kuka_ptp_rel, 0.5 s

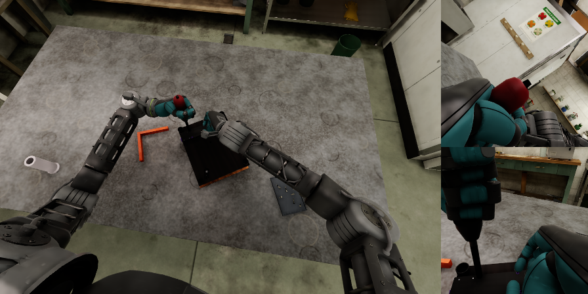R joints 58 8 -86 83 37 -43 74, 485 211 93, -19 46 -87, 93 38 0, 6, tips 18 32 106, 18 63 107, 6 43 74, -10 40 66. L joints 1 30 3 93 122 -78 5, 442 217 229, -42 -91 4, -91 41 -3, 0, tips 35 -62 103, 20 -36 71, 5 -35 70, -9 -32 64. Torso joints 361. Base. Camera 211 22 739, 33 14 -93, 40 -92 0

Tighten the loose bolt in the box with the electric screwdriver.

R: PTP_REL {A1 0.00, A2 -0.01, A3 -0.01, A4 -0.05, A5 0.01, A6 0.04, A7 -0.03}
R: GRIP(6.5)
L: PTP_REL {A1 -0.75, A2 0.60, A3 1.03, A4 2.88, A5 -0.77, A6 2.24, A7 1.77}
L: SET_middle({middle_x 0.8, middle_y 0.9, middle_z -0.8})
L: SET_ring({ring_x 0.9, ring_y 0.0, ring_z 0.0})
